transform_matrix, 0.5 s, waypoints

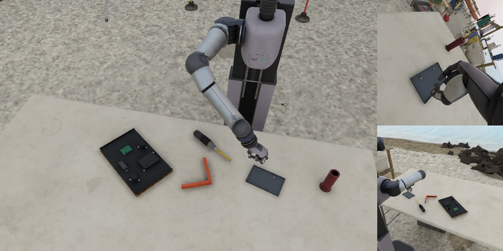R 487 51 95, 6 -7 -100, 6 100 -6, 2, tips 15 28 91, 15 50 92, 5 36 62, -8 34 56. Base. Camera 1225 -64 1125, -64 -15 -76, -21 98 -1
matrix: -0.997 0.055 0.061 0.487 0.051 0.997 -0.066 0.051 -0.064 -0.063 -0.996 0.095; gripper: 0.002; thumb: 0.015 0.028 0.091; index: 0.015 0.050 0.092; middle: 0.005 0.036 0.062; ring: -0.008 0.034 0.056
base: 0.000 0.000 0.000

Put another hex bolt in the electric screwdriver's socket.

matrix: -0.989 0.149 -0.003 0.480 0.149 0.989 -0.001 0.074 0.002 -0.001 -1.000 0.102; middle: 0.005 0.037 0.062
